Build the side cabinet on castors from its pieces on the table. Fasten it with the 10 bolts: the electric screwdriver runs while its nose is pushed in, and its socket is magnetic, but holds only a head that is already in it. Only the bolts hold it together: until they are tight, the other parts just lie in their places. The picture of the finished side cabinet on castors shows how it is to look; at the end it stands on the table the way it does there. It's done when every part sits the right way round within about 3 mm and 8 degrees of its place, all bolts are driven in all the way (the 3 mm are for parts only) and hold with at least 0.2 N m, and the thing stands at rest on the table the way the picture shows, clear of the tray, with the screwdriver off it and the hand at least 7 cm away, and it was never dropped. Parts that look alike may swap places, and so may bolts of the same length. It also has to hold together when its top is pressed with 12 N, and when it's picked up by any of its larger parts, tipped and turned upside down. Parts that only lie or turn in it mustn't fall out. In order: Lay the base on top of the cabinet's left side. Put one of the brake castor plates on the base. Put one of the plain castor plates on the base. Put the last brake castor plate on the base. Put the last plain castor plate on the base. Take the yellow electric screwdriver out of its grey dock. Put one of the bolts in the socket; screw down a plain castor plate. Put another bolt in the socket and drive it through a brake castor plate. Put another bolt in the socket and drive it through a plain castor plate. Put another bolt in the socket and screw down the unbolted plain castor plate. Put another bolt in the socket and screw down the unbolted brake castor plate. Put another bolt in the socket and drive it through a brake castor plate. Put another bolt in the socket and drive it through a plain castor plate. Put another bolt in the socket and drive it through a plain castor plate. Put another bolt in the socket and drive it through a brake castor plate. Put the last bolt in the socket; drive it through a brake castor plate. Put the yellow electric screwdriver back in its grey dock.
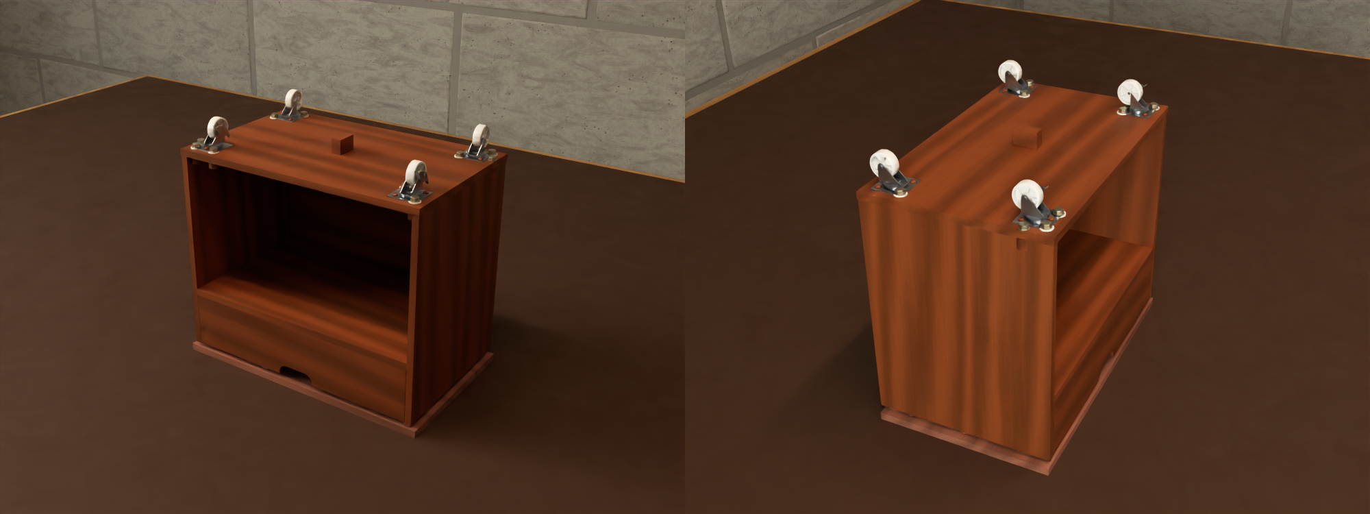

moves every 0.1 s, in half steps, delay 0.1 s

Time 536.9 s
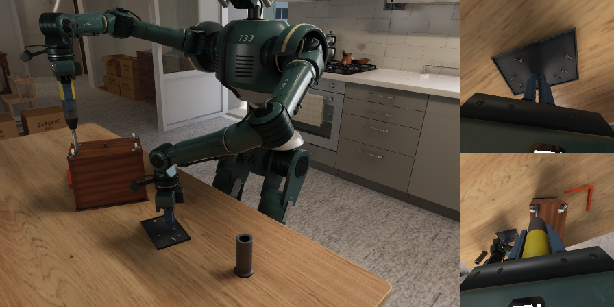C523 R385567487501600499449501586037e404512560 L457647454501600501500499600007e522563433

R500486500 L501506503
R500484500
hold
hold
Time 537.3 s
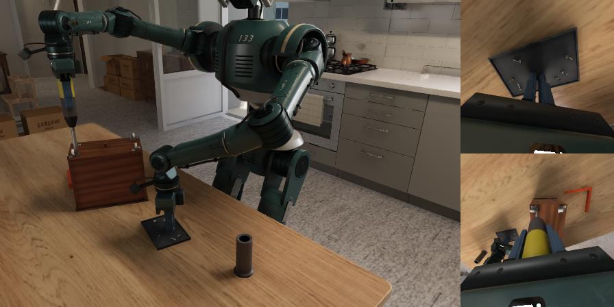C523 R385565487500600499448501586037e404511560 L457648455501600501500499600007e522563433

L500502500500500500493
hold
hold
R500498500
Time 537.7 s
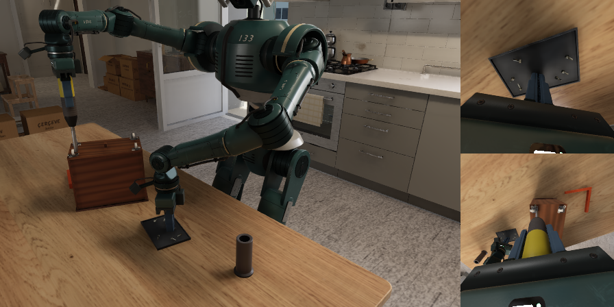C523 R385565487500600499448501586037e404511560 L457648454501600501500499600002e522563433

hold
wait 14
R500490500 L500496500502498501500
R499478502 L499484502504494501500
R509460499 L495470503509484505500
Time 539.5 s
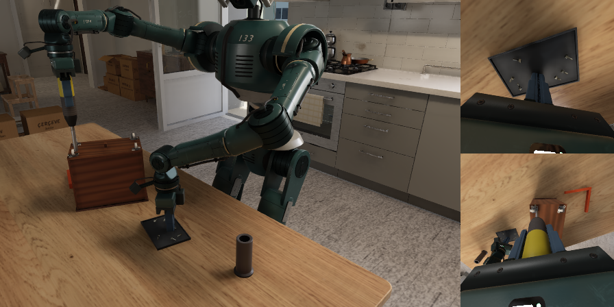C523 R385564487500600499448501586037e404511560 L457648455501600502499498600002e522563433

R525444496 L489460507520466511500
R548444489502498501500 L482454511532450513500
R575456485 L472452514539440511500
R592470482500498500500 L465450516542438508500
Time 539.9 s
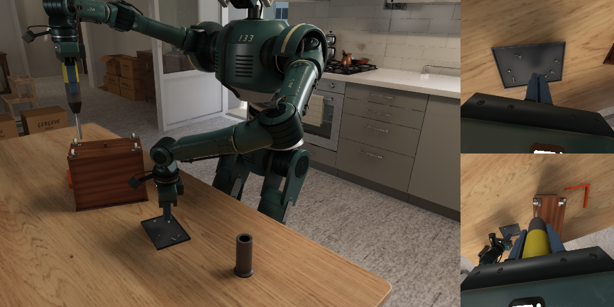C523 R392554485500600500448500585037e406507559 L454638457491598518471480594002e528562430

R597482480 L462450519545440504500
R596496479 L460450520548442501500
R589512481501498498500 L458452520551444498500
R568522487 L458454518552446494500
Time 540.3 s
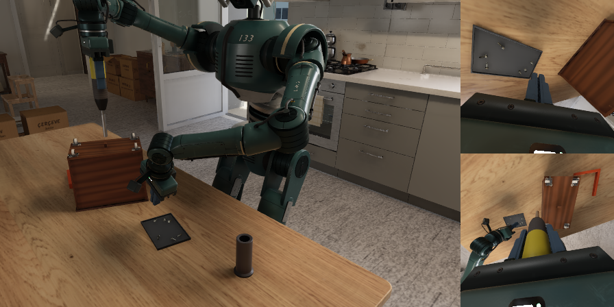C523 R413552481499600499447500585037e409502556 L445627461475587543435452559002e532564430

R535528495 L458454520556448491500
R511526499e499504497 L457454522557452487500
R500522500 L455454521560456484500
R499514502 L456454519561460480500
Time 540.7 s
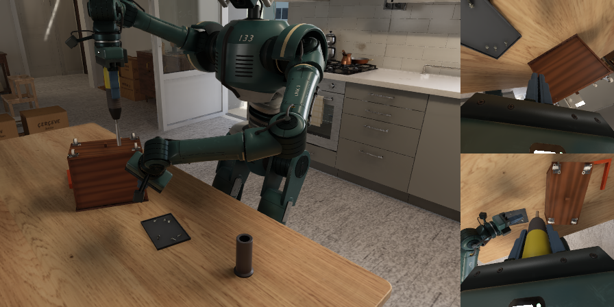C523 R420558479500600499446501584037e409503554 L435617465461566564417444507002e532568432

L459456522562464478500
L458456524565468477500
L459458528566472473500
L460464531563478475500
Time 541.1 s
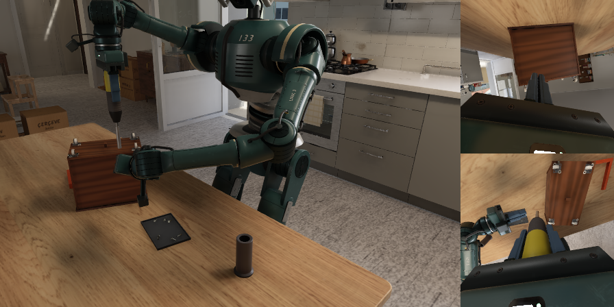C523 R420560479500600499446501584037e409504554 L426607470451539578413468461002e527573436

L465474535556484477500
L472482533542490482500
L477490530520496492500
L484498522505498497500
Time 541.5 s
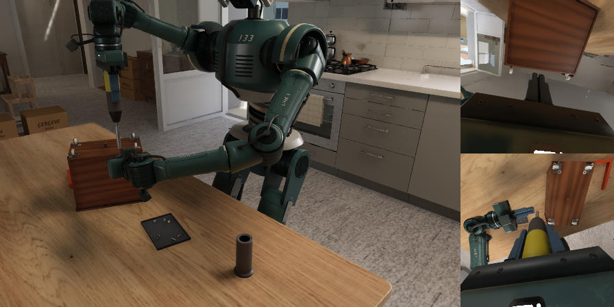C523 R420560479500600499446501584037e409504554 L419602477447517583416500446002e521578443

L492500512
L499500504
hold
hold
hold
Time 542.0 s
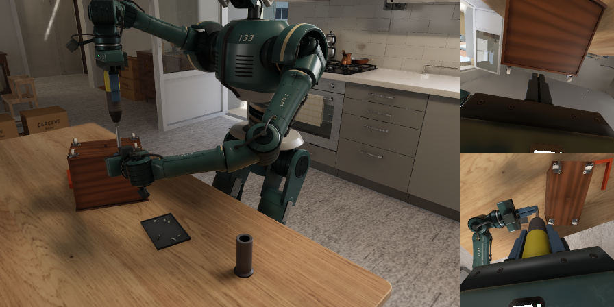C523 R420560479500600499446501584037e409504554 L417602479447517583416501446002e519578444

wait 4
R498498499
R494500498
R492502499
R492504499
R494504500
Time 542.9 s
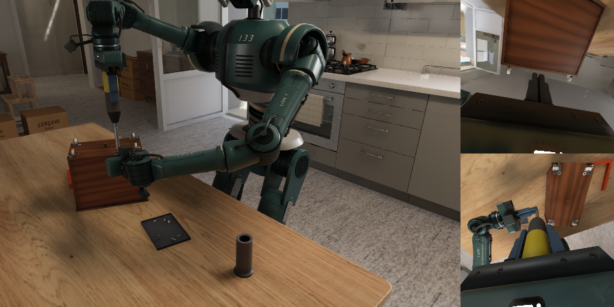C523 R419560479500600499446501584037e409504554 L417602479447517583416500446002e519578444

R498506499
R500508500
R502510501 L500498500
R502508501
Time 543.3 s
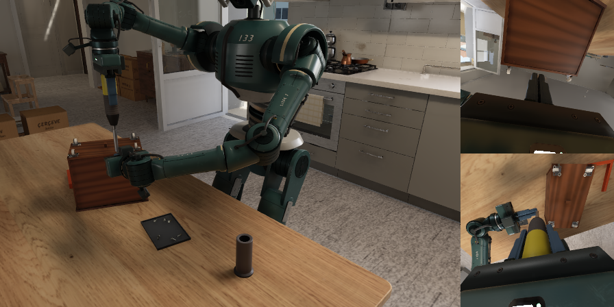C523 R418562479500600499446500584037e408506554 L417602479447517583416500446002e519578444

R500510500 L500496500
R500512500
R500512500
R499510502
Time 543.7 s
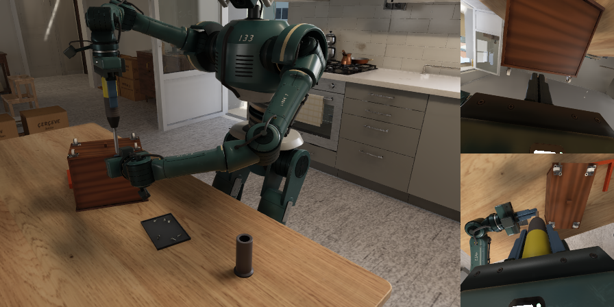C523 R418564479500600499446501584037e408506554 L417603479447518583416501446002e519578444

R499510502
R499496502 L500498500500500500500
hold
hold
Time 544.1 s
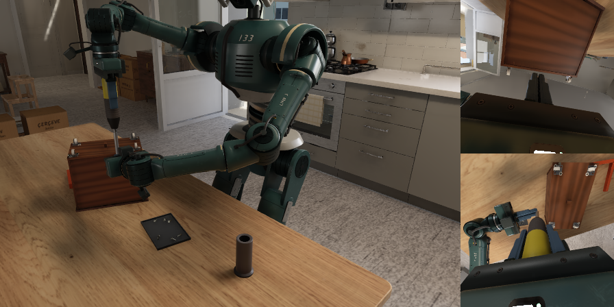C523 R418564479500600499446501584037e408506554 L417602479447519583416501446002e519578444

hold
hold
hold
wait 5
L500500500500500500515
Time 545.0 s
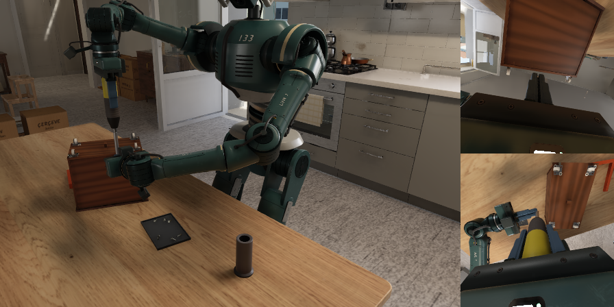C523 R418564479500600499446501584037e408506554 L417602479447519583416501446002e519578444

L500500500500500500510
hold
L502500501
R500492500 L504500495
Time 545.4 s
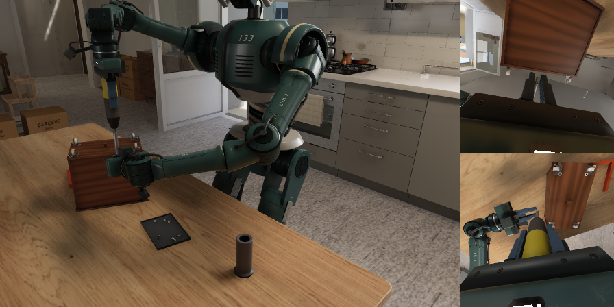C523 R418564479500600499446500584037e408506554 L417602479447518583416501446012e519578444

R500478500 L509498484501500498500
R503462505 L516498476500496487500
R510448520 L525504475501492465500
R520446540 L533514477501486446500
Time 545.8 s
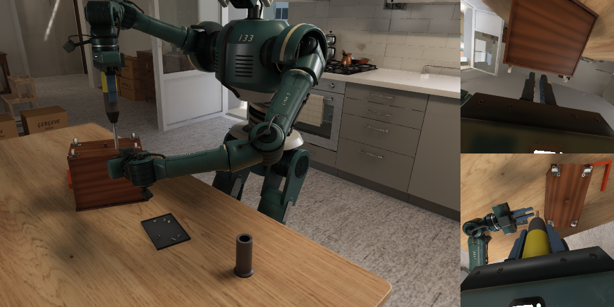C523 R418559480500600499446500584037e408505554 L420602475447523582417507444012e521577442

R533458566 L539526484499480432500
R542480582 L542536489499474426500
R539506578 L540540492499470426500
R528524560 L540544494496464429500
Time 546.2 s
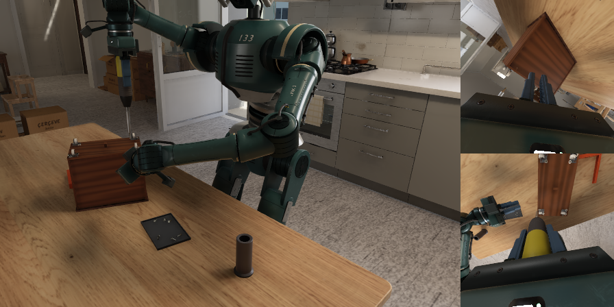C523 R426552495500600499446501584037e407500566 L428609472452549573442545432012e527568433

R515530530 L539546498496458431500
R506526508 L540544501494454435500
R502522501 L540542501492452436500
R500514500 L540542501491448440497
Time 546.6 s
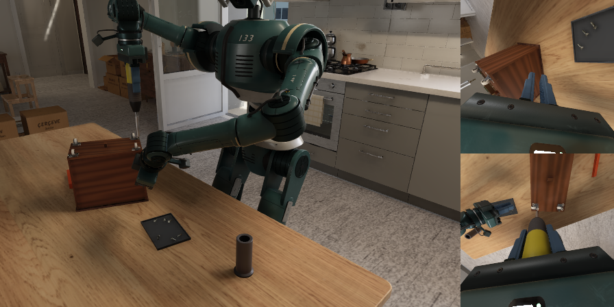C523 R429559500500600499446501584037e405502572 L437619471463574556494558419012e528557428

L538542500487444443505
R500500500 L537542496484440448500e458444505
Re502494501 L535544497482438452500
L533546496479436455500
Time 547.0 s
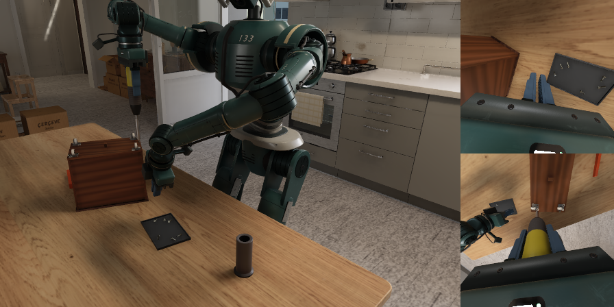C523 R429560500500600499446501584037e404504572 L446628471478591534550541423007e522545428

R502496501 L530546497477434461500
L526544498475434466500
L520542496474436470500
L514538496476448477500
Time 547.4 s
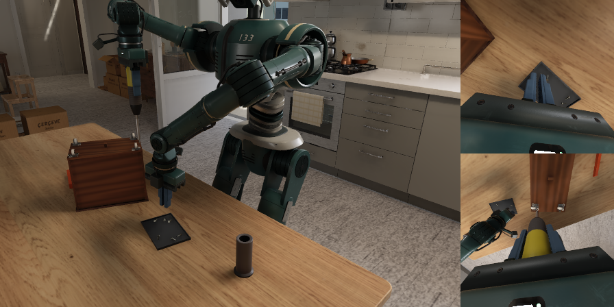C523 R429560500500600499446501584037e404503572 L452638470494599510588510454007e510539433

L506530500485468489500
L503520503493486496500
hold
L500502500500498500500
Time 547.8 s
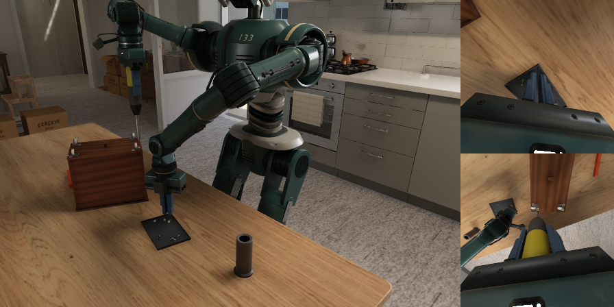C523 R429560500500600499446501584037e404503572 L453644470502600499596498473007e502541439

hold
L500500500500500500500
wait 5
R497498501
R496502501
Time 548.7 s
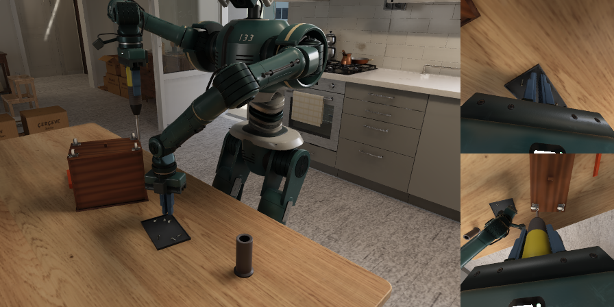C523 R429560501500600499446501584037e404503572 L453644470502600499596498473007e502542439

R495506503
R497506501
R499506502
R500508500
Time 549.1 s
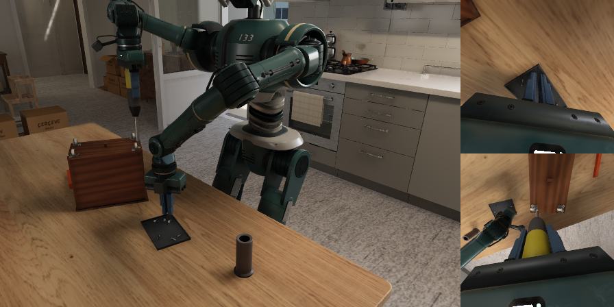C523 R428562501500600499446501584037e404503573 L453644470502600499596498473007e502542439

R500506500
hold
R502498501
hold
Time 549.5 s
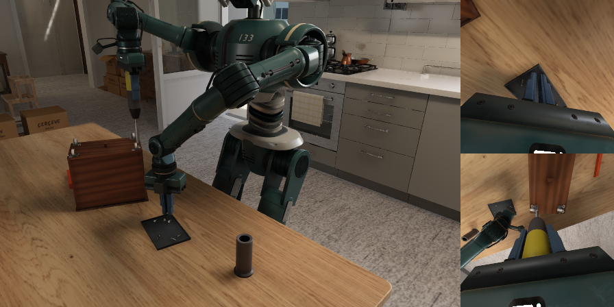C523 R428563501500600499446501584037e404504572 L453644470502600499596498473007e502542439

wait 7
R501498498
hold
R500502500
R500504500
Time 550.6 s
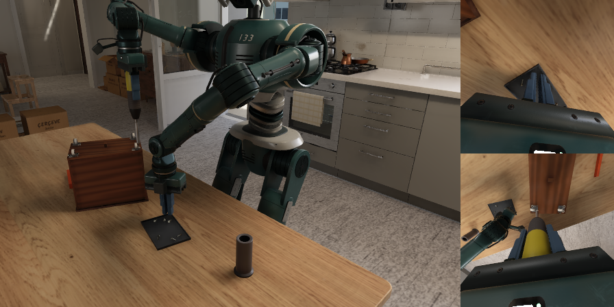C523 R428564501500600499446501584037e404504572 L453644470502600499596498473007e502542439

R499502502
R499502502
R500502500
R500504500
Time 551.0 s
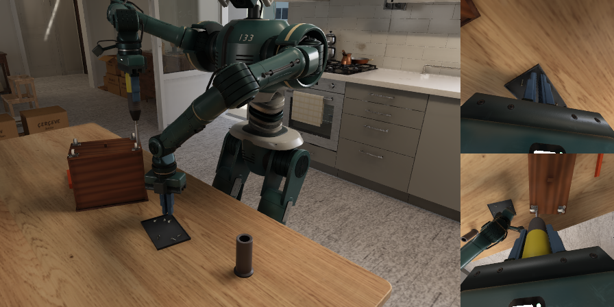C523 R428565501500600499446501584037e403505572 L453644470502600499596498473007e502542439

R500504500
R500504500
R500504500
R500498500
hold
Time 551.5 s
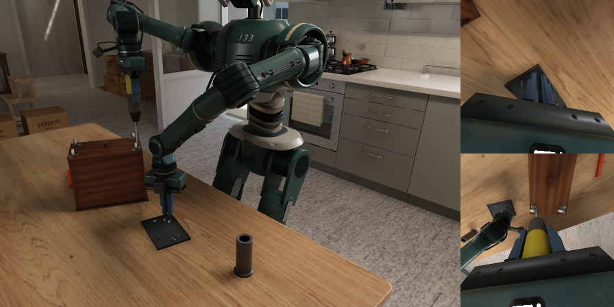C523 R428566501500600499446501584037e403505572 L453644470502600499596498473007e502542439

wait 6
R502498501
R504498499
hold
R499498502
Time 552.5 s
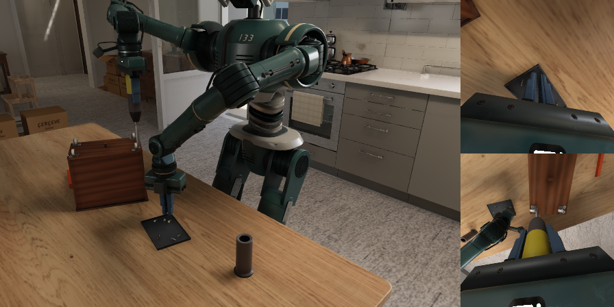C523 R428566501500600499446501584037e403505572 L453644470502600499596498473007e502542439

R497498501
R497500497
R499500497
R503500499
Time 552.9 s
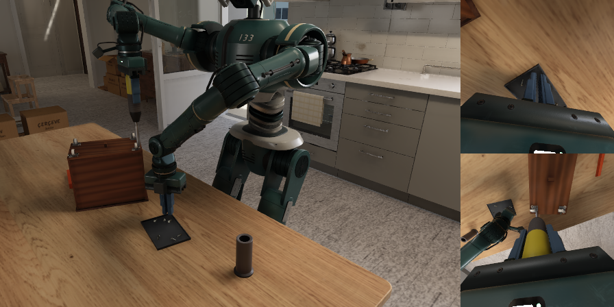C523 R428566501501600499446501584037e403505572 L453644470502600499596498473007e502542439

R502500501
hold
hold
hold
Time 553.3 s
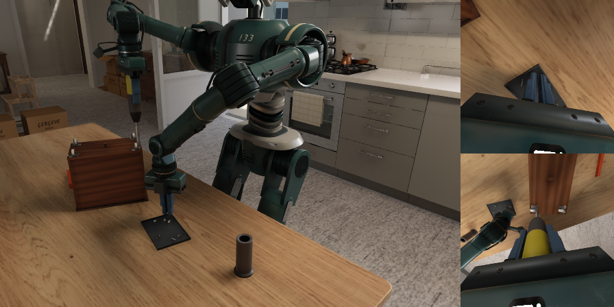C523 R428566501500600499446500584037e403505572 L453644470502600499596498473007e502542439

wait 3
R500504500
R500506500
R500506500
R500506500
R500506500
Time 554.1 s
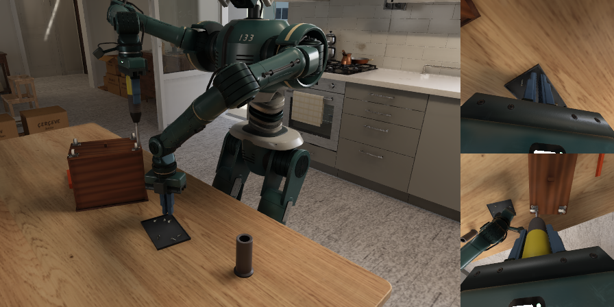C523 R428566501500600499446500584037e403506572 L453644470502600499596498473007e502542439

R500506500
R500506500500502500500
hold
hold
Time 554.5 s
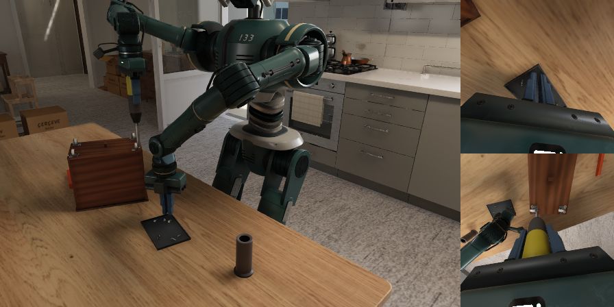C523 R428567501500600499447500585037e403506572 L453644470502600499596498473007e502542439

R500506500
hold
hold
R500506500
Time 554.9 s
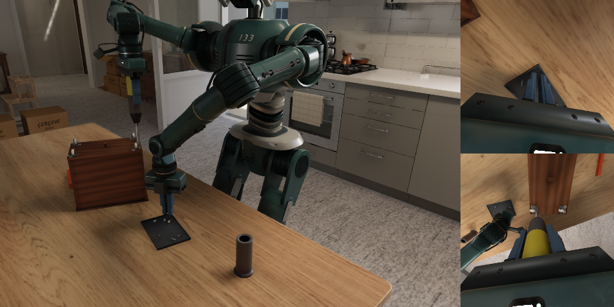C523 R428567501500600499447500585037e403506572 L453644470502600499596498473007e502542439

R500506500500502500500
hold
R498506499
hold
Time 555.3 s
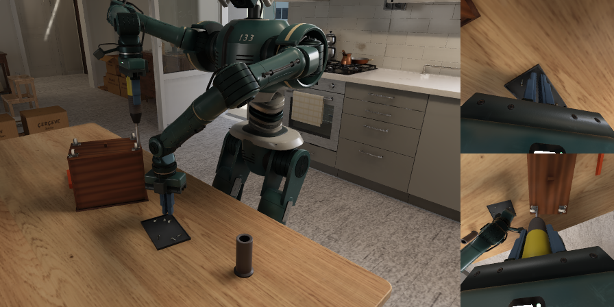C523 R428567501500600499448500585037e403506572 L453644470502600499596498473007e502542439

R500508500
R500506500
hold
R498506499500502500500
